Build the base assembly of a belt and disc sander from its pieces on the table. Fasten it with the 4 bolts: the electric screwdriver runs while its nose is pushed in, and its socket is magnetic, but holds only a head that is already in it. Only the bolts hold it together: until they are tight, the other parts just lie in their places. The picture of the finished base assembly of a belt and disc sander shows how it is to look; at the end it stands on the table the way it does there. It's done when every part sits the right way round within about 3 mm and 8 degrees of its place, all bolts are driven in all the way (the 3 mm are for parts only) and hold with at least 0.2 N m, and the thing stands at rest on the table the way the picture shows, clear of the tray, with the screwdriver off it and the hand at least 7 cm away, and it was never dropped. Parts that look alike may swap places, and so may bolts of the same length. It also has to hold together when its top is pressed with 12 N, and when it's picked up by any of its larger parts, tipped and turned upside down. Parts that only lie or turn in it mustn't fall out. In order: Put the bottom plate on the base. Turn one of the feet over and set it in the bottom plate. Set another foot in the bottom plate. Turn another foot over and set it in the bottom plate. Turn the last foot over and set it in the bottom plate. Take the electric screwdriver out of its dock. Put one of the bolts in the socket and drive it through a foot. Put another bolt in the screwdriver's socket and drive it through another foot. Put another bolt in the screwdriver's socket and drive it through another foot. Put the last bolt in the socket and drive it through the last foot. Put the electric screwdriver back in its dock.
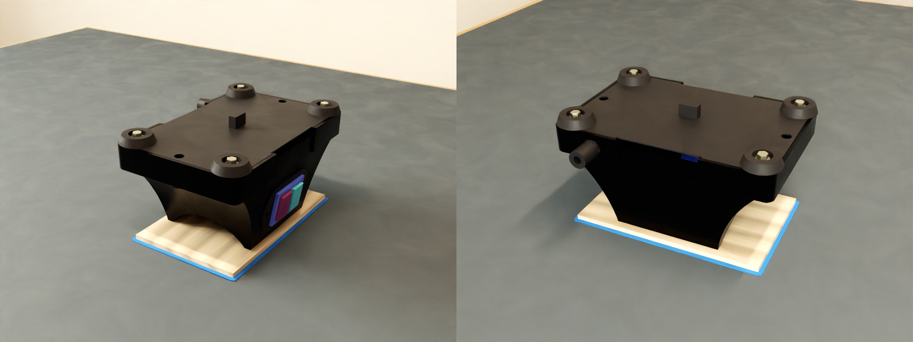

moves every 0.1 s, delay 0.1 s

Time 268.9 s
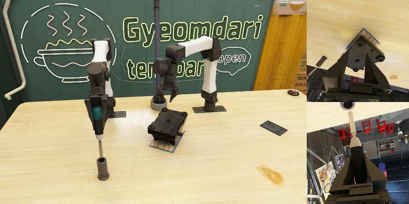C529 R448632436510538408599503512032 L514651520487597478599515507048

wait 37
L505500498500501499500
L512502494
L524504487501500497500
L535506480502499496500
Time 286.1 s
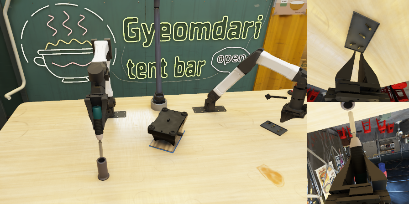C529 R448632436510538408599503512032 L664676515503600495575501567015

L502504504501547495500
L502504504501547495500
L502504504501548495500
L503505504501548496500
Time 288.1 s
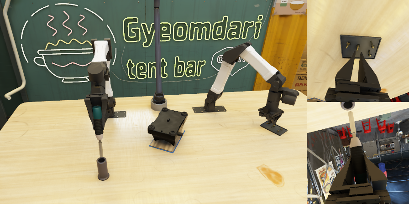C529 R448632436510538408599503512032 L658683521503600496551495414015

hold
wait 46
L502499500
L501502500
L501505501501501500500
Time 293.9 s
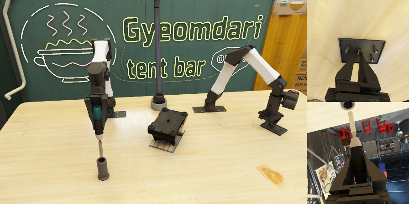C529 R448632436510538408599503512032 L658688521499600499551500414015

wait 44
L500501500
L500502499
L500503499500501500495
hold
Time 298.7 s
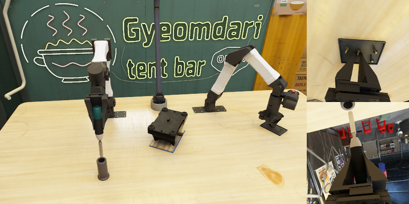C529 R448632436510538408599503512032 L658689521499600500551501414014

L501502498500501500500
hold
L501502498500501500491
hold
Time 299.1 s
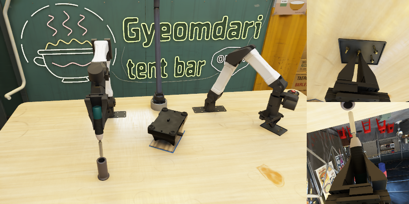C529 R448632436510538408599503512032 L658689521498600500551501414004

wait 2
L501501498
L501498498499500499500
L501495499498500498500
L501489499497500497500
L501485500496500496500
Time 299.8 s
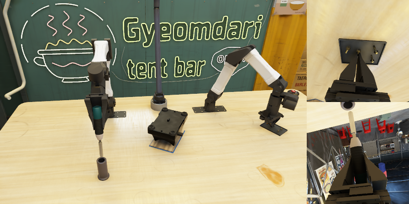C529 R448632436510538408599503512032 L658688521499600500551500414004

L501485499
L501489499497501497500
hold
L500497499
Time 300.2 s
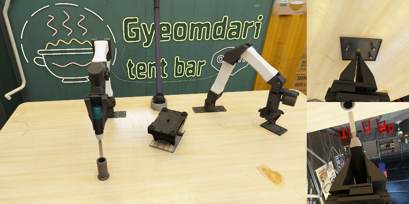C529 R447632436510538408599503512032 L658684521503600497551496414004

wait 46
R500488495 L500499498
R503486496494501498500 L499498497498498500500
R507483498494501497500 L497497495497494500500
R516480501493501494500 L493496491494487501500
R527478504494501491500 L489494486492478503500
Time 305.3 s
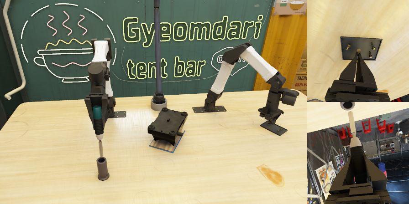C529 R449632436511538408599502513032 L658684521503600496552495415004

R538478508495500489500 L483492481489470505500
R546480511496499488500 L478490477487464506500
R549480513497499488500 L472489475485460509500
R550481514497499487500 L468488474485458511500
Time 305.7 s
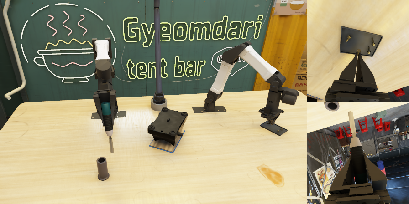C529 R458629439516536408599496515032 L655682517502599490567491426004

R550482515498498487500 L465487473485457513500
R550483515498498487500 L463487473486457514500
R550484516498498488500 L461486474487458516500
R551484517499498488500 L460486475488458518500
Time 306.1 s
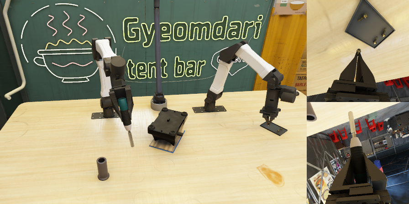C529 R477627446525536410597486522032 L644678509498597476591491459004

R551484518499498488500 L459486477489458521500
R552485519500498488500 L458486478490459523500
R552486520501498488500 L457487479491459525500
R551486521501498489500 L456487479493460526500
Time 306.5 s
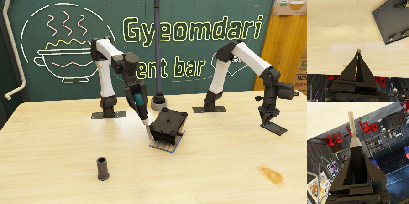C529 R491626453533536412594479527032 L635675504494594466599503490004

R551486522501498489500 L456487480495461527500
R550487523502498489500 L455487481497462528500
R550488523502498489500 L455487482498463529500
R548488524503498489500 L455488483500464530500
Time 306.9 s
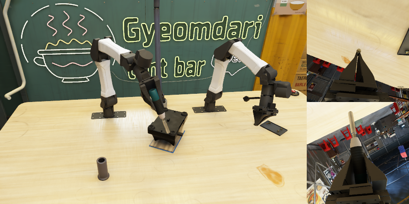C529 R509624462542537417590471532032 L622672498486589457593528526004

R548488526503499489500 L456487483502465531500
R549488528503499489500 L456487484503466532500
R548489529503499489500 L455486485505467533500
R547490529503499489500 L453485487507468534500
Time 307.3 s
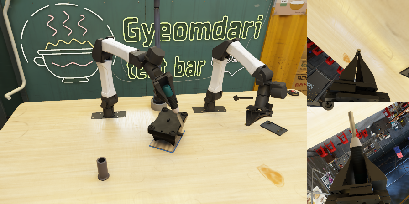C529 R522624471548538421586465536032 L611670495477585453574546549004

R545490529503500489500 L452484488509469534500
R543490528503500489500 L452484490511470534500
R539490525503501490500 L452484491514471534500
R533489522503502490500 L452485493516473534500
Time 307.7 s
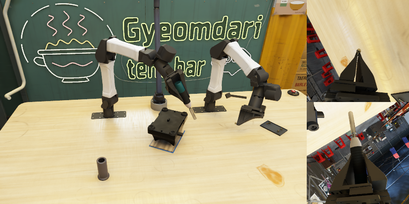C529 R537624483555538425582458538032 L596666493464580452538560571004

R524489516502502492500 L453485494517474534500
R516489509501502493500 L453484495519475534500
R510490503 L452483496521476534500
L453483497523477533500
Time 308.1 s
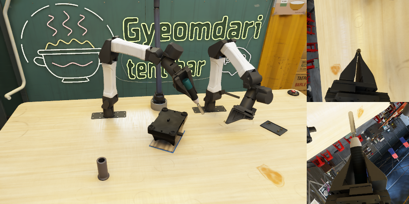C529 R544623489557539428580454538032 L582664492451575455504553585004

L454482498524478532500
L456482499525480531500
L461482499524483528500
L466484498521486524500
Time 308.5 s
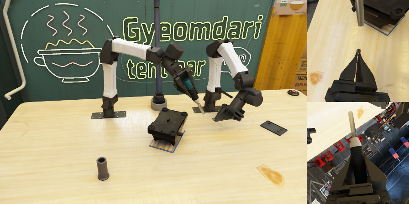C529 R544623490557539428580454538032 L568660493438568461477531592004

L474485497515490518500
L481488497509495512500
L489490496504497507500
hold
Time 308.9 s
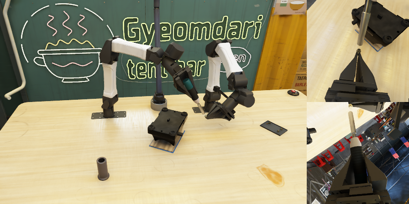C529 R544623490557539428580454538032 L560657493430563466466513593004

hold
hold
L499496498
hold
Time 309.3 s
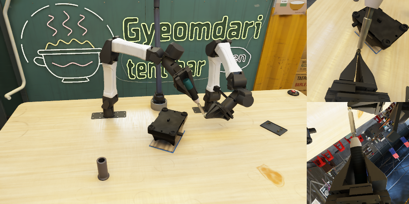C529 R544623490557539428580454538032 L559657493429562466466511593004

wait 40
L499497499499500501500
L499496500
L499496500498501500500
L499495500
hold
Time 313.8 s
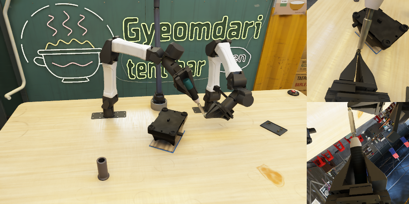C529 R544623490557539427580454538032 L559656493430562466465512593004

hold
hold
hold
hold
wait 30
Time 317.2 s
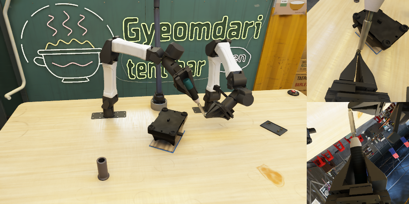C529 R544623490557539427580454538032 L559656493430562465466513593004

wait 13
L499498502
L499497502
L498496503
L497496503
R503493498499502496500 L496493502499501501500
R503500502501500498500 L494488501498502505500
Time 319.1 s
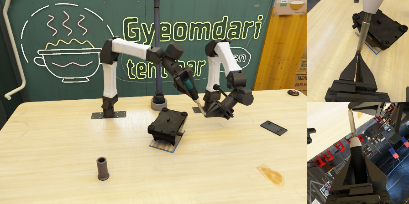C529 R544623490557539428580454538032 L559655493430562465466514593004

R502509506503498501500 L492482500496503508500
R501517509505497504500 L490476501494504512500
R500522512506496506500 L488471501493505515500
R499522512506496506500 L488470501
R499522511506496506500
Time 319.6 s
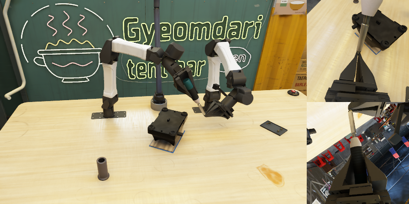C529 R545624490557540428580453538032 L559654493429561466467514593004

hold
R499517509505496505500 L490473500493504513500
R500509506503498503500 L492480500495503510500
R501500502500499500500 L496489499497501506500
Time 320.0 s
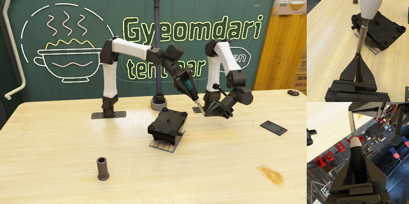C529 R545625490557540428580453537032 L558654493428561466467513593003

R501492498498501497500 L499496499499500502500
R501487496497502496500 L501501499500499499500
R502486496497502495500 L501501500
R502487496
hold
L500500499
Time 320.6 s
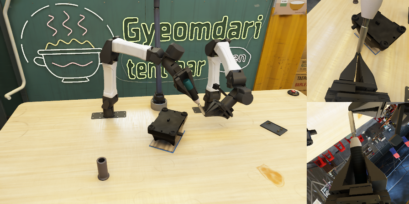C529 R544624490556539427580453537032 L559654493429562466466513593004

L500500499500500500500
hold
hold
hold
hold
hold
hold
R503488497
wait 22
L500500499500500500514
L500500499500500500513
hold
hold
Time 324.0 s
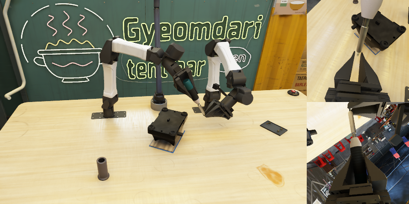C529 R544624490556539427580453537032 L559654493429562466466513593018

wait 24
L501499500499499500500
L505496501497498499500
R502488497497501496500 L510493503495495498500
R501487499497499498500 L517491504494493498500
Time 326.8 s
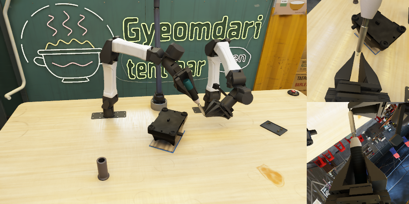C529 R544624490556539427580453537032 L560654494430561464465515592017

R498486503495495501500 L524492504494489496500
R491485510493489505500 L538496503496485492500
R484484519491482509500 L550501502498480488500
R477485528490476513500 L560508501503477486500
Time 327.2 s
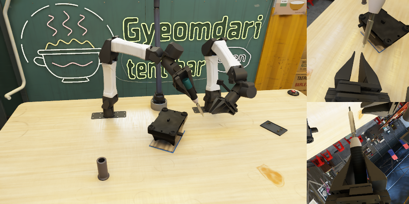C529 R542622492559539430580458543032 L570651494440562450452522585017

R472490535489472516500 L564516502508477485495
R469494540488469517500 L565521503512478486500
R466497543487467517500 L565522503514479487500
R463499545486466516500 L566524505515481489505
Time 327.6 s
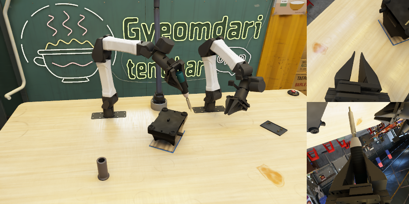C529 R532620502569543442571475566032 L589654494461572442435523573017

R462499546485465515500 L566524506517482490500
R463500546484465513500 L566525508518483491500
R467501542485467511500 L565525510518485491500
R474501534487472508500 L566527512519486492500
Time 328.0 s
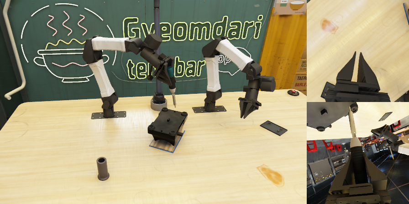C529 R519621515578547459550493586032 L609660495477582448424519562012

R483500525490478506500 L566527515519487493500
R491499516492485503500 L566528517519487494500
R496497510 L565527520519488494500
L563527522519489494500
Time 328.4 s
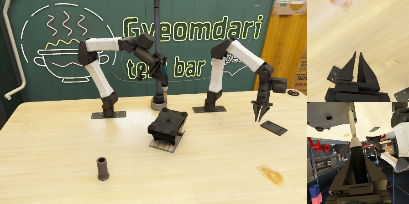C529 R514622521581550469535502594032 L629667498488591459416513553012

L562527524519490494500
R503493500498498497500 L561527527520491495500
L560527529520492495500
L558526530520493495500
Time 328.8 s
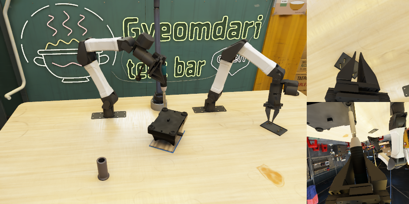C529 R513623521581551470533503594032 L649674504496596474411509544012

L553525531520494496500
L546523530519496496500
L537520527517497497500
L526515523514498498500
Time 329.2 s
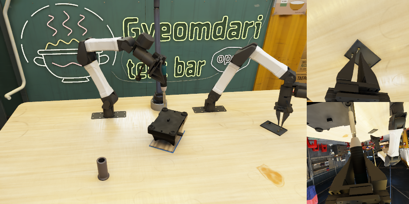C529 R513623521581551470533503594032 L664681511502599490408506539012

L516511518
L508506512507500499500
L503504508
hold
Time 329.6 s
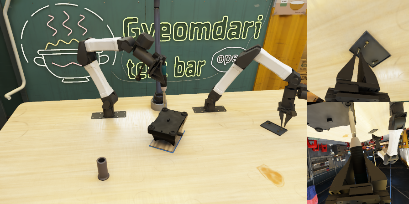C529 R513623522581551470533503594032 L669683515503600497408504538012

hold
hold
L499501502
L499501502501501501500
hold
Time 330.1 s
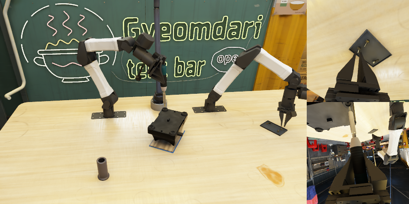C529 R513623522581551470533503594032 L669683516504600498408504538012

hold
hold
hold
hold
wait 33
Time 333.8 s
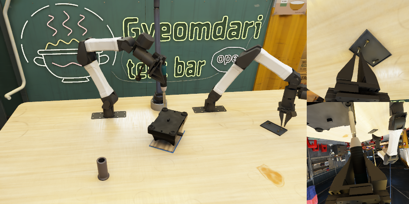C529 R513623522581551470533503594032 L669683516503600498408504538012

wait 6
R505493498
R506494497
R508495495499500497500
R510496493499501498500
R512497492
R512496493499501497500
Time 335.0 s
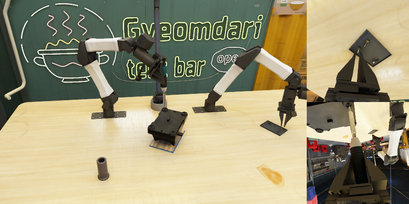C529 R514624521580552470533503594032 L669683516503600498408504538012

R510495494499501497500
R508493495
R508491495498500496500
R507490496
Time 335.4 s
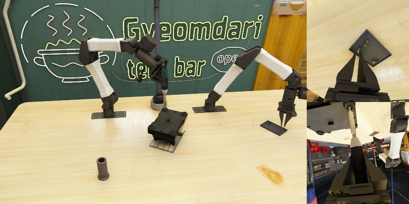C529 R515626520578554470534503594032 L669683516503600498408504538012

hold
hold
hold
hold
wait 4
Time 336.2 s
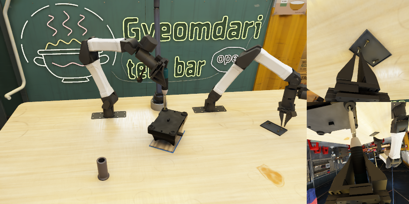C529 R515626519578555470534503594032 L669683516503600498408504538012

hold
hold
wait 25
R507490498
hold
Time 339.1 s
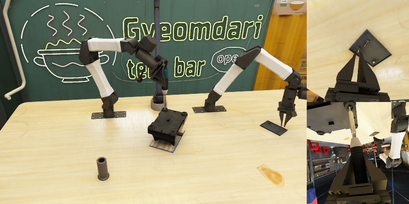C529 R515626520578555470534503594032 L669683516503600498408504538012

R508491498
R508491498
R508491498
R509491498
hold
R509492497
R510492496
hold
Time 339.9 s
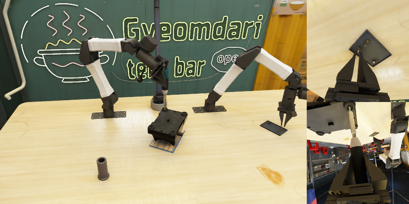C529 R515627520578555470534503594032 L669683516503600498408504538012

R510492496
R510492496
hold
hold
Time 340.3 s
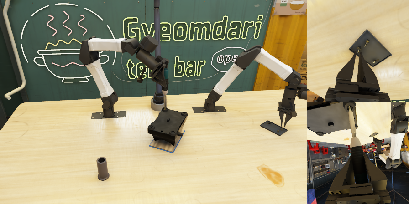C529 R516627520578555470534503594032 L669683516503600498408504538012

hold
hold
hold
hold
hold
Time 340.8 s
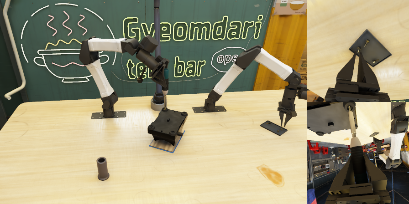C529 R516627520578555470534503594032 L669683516503600498408504538012

hold
hold
hold
hold
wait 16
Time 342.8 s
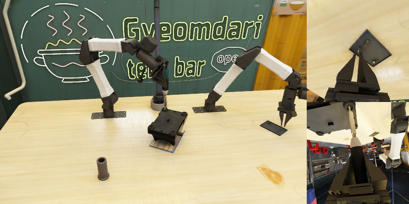C529 R516627520578555470534503594032 L669683516503600498408504538012

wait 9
R506490497
R503488498
R502488499
hold
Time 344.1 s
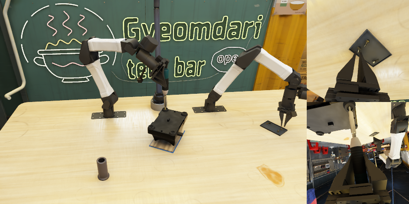C529 R515627520578555470534503594032 L669683516503600498408504538012

R503490500
R503491500
R503492500
hold
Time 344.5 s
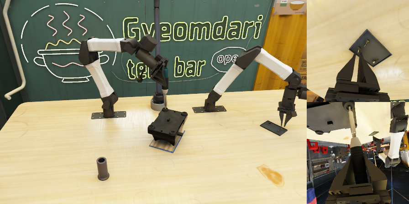C529 R515626521579554471533503594032 L669683516503600498408504538012

hold
hold
hold
hold
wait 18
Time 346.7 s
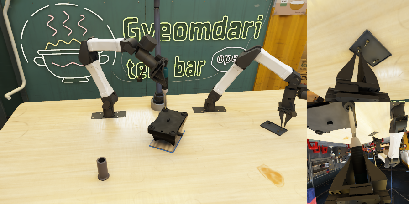C529 R515626521579554470533503594032 L669683516503600498408504538012

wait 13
R504492497
R505492496
R507492495
hold
R508492495
R508491496
